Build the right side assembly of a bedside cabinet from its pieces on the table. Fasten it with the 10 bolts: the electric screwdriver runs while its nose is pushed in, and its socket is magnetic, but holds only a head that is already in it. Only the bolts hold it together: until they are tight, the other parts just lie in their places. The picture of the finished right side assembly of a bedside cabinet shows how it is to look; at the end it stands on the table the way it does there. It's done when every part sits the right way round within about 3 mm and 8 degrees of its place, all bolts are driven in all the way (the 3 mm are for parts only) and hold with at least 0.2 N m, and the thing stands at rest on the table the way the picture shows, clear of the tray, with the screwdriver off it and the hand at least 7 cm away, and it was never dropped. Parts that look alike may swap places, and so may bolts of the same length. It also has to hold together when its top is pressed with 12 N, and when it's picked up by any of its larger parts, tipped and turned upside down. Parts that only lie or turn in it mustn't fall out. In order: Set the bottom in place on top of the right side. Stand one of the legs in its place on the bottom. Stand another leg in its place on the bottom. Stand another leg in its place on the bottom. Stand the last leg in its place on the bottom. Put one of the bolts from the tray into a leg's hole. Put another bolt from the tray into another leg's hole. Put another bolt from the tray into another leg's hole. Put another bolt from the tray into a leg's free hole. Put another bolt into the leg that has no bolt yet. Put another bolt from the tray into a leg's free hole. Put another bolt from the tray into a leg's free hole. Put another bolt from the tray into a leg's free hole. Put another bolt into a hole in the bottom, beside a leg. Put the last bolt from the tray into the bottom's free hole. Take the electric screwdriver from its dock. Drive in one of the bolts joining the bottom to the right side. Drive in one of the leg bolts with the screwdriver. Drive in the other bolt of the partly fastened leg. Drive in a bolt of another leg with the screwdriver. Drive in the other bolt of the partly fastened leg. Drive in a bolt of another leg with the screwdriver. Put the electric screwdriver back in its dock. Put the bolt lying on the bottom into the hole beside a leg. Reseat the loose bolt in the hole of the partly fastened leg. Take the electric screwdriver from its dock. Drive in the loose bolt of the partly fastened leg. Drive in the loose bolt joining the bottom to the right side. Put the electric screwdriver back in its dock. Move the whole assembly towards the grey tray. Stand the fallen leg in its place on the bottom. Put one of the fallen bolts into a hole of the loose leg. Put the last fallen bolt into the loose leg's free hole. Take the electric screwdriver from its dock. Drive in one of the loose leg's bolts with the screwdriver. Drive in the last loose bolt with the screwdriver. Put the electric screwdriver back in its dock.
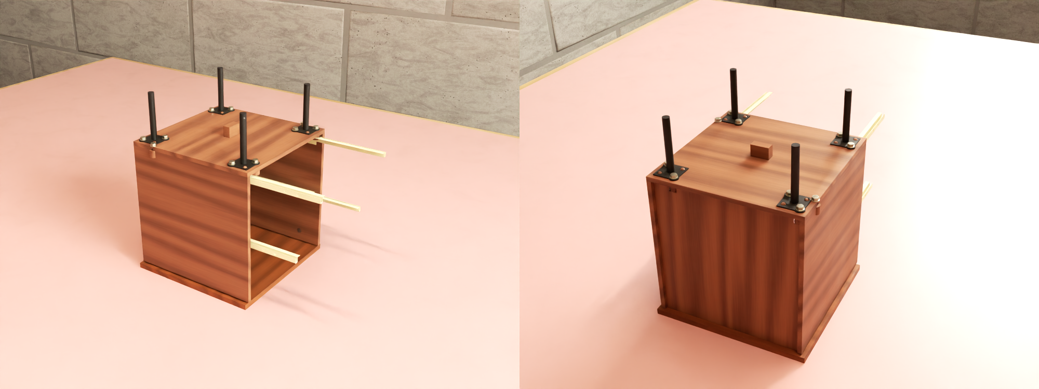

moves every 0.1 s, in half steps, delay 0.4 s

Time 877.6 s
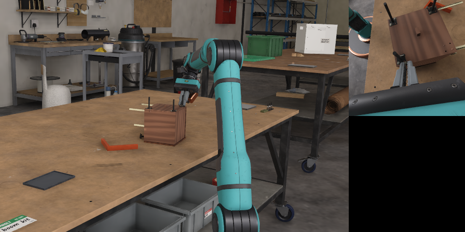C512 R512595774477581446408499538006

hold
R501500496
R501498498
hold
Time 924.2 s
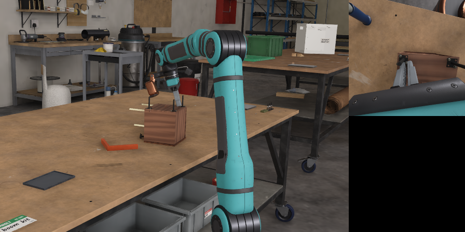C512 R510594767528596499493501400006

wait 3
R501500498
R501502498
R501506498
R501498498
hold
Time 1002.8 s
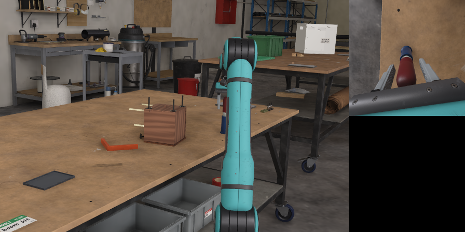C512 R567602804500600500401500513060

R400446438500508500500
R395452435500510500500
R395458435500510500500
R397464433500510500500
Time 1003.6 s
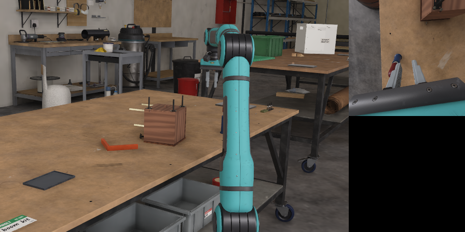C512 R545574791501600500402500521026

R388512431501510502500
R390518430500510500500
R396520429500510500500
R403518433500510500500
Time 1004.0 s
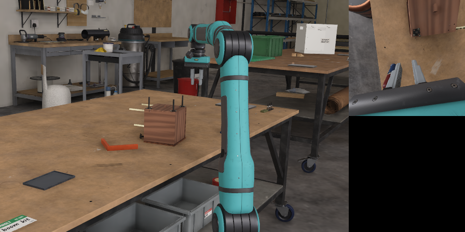C512 R526571779501600500404501527026

R422516442
R441512458501506502500
R467506476
R484500488
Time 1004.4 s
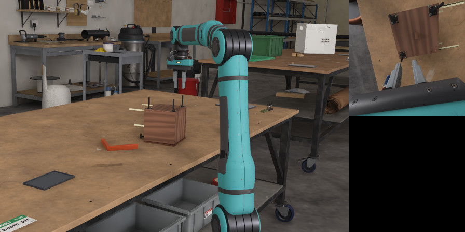C512 R506574768501600501405501532026

hold
hold
hold
hold
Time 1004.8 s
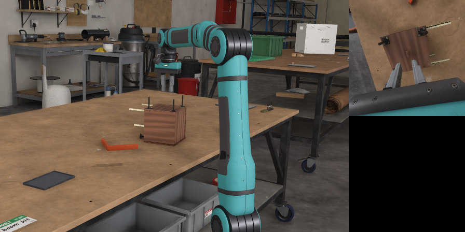C512 R495577760501600501407500536026

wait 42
R501498498
R499510498
R500526500
R502548499
R504562499498498501500
R503560497
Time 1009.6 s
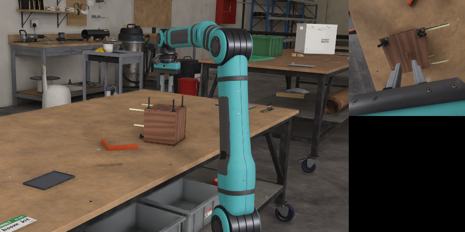C512 R494577760500600501407500536026

R501550496
R499534496
R499524496
R498518499
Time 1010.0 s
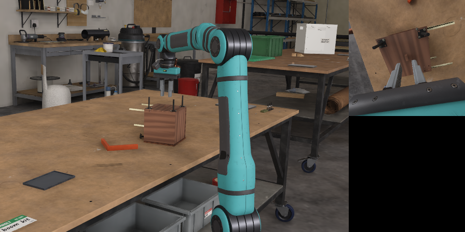C512 R494584760500600501407500536026

R499514498
R499510498
R501506498
hold
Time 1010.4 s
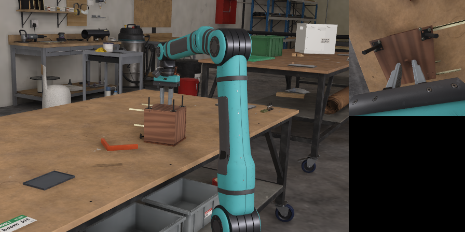C512 R494592760500600500406500535026

hold
hold
R499496498502500499474
hold
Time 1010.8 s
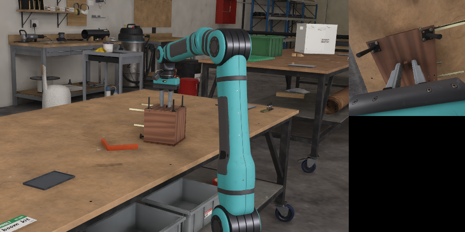C512 R494594760500600500406500535026

hold
hold
hold
hold
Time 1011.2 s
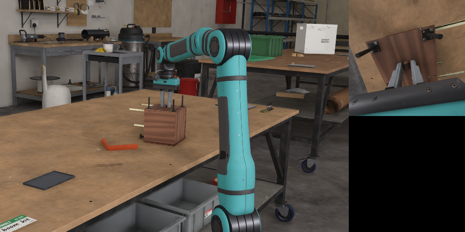C512 R494595760500600500406500535010

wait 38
R501496496
R501494496
hold
R503492497
R506492498
R510490497
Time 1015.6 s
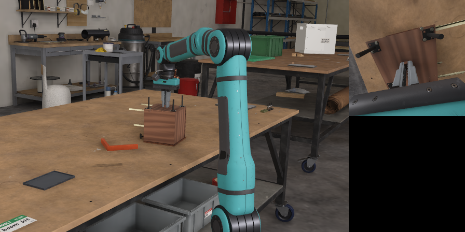C512 R494595760500600501406500535007

R509490495
R511490493
R511490493
R512490492
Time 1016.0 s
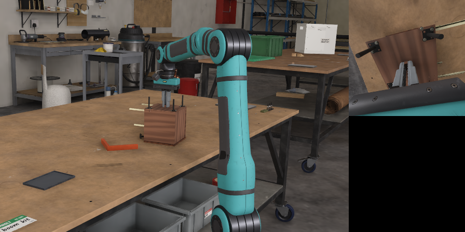C512 R495594760500600501406500535007

R514486492
R514486490
R512486491
R509488494
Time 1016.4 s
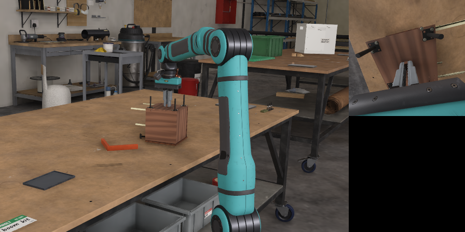C512 R496594759500600501406500535007

hold
R503494497
hold
hold
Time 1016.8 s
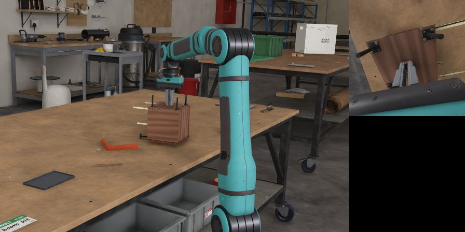C512 R498592758500600501406500535007

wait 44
R505494488500502500500
R511494470500506500500
R518494452500510500500
R524490437501512502500
R525490431501512502500
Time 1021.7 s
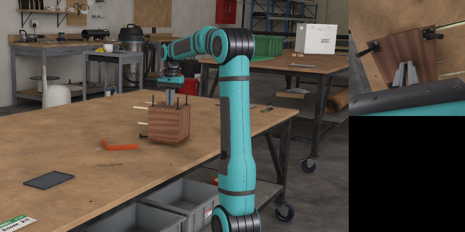C512 R499592758500600501406500535007

R520488428500512500500
R511490425500510500500
R500490423500510500500
R491492420500508500500
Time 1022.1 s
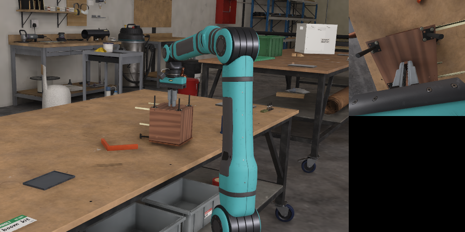C512 R502592750500600501409500541007

R478494421
R468496422500504500500
R461496424
R459496424500504500500
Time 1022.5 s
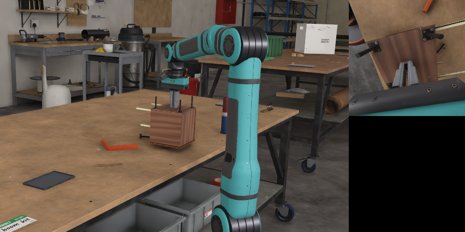C512 R503591738500600501412499547007

R461494424
R461494424500504500500
R461496424
R459496424
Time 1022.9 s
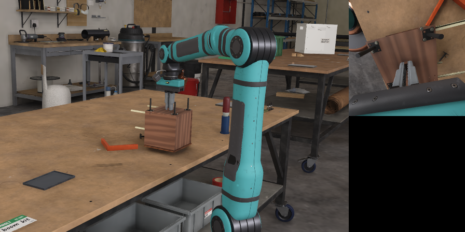C512 R498591725500600501413499549007

R460496428500502500500
R458496430500504500500
R459494432
R455496433
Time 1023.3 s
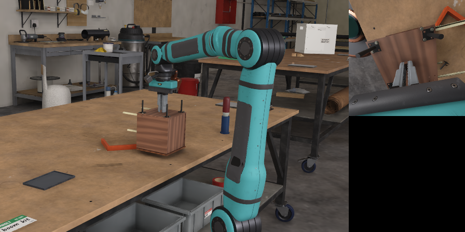C512 R490591712500600501414499551007

R452496436
R450496439498502501500
R450496445
R451498449
